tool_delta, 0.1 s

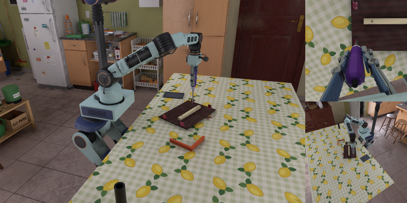R 252 558 1443, 1 100 1, -48 1 -88, 28. Base. Camera 726, -1 43 90, 100 3 0

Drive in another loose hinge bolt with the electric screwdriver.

R500500502500500500490 B500500500
